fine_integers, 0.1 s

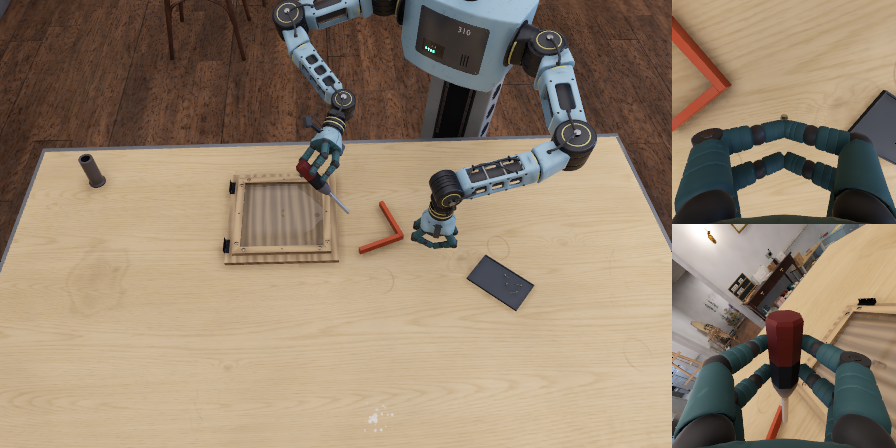R 595 -109 951, 94 23 -25, 2 -75 -66, 25, tips 19 -20 131, 19 22 130, -19 22 130, -19 -20 130. L 521 216 827, -1 1 -100, -38 92 1, 0, tips 19 4 108, 19 -4 108, -19 -6 109, -19 6 109. Base. Camera 1314 446 1995, -49 -33 -81, -57 82 1
59504,-10926,95121,-20401,5199,-14416,2533,1885,-2000,13085,1857,2154,13042,-1857,2161,13043,-1857,-1996,13047,52079,21639,82723,6091,-30768,-130,0,1857,380,10815,1857,-404,10811,-1857,-565,10921,-1857,596,10917,0,0,0

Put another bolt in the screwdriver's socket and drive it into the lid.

57705,-12629,94101,-19750,7404,-13287,1033,1879,428,12065,1757,-1675,10822,-1857,-1816,10654,-1957,1780,10856,51980,18568,83161,9148,-30019,-2,0,1857,295,10706,1857,-46,10605,-1857,-152,10600,-1857,186,10597,-7,17,0
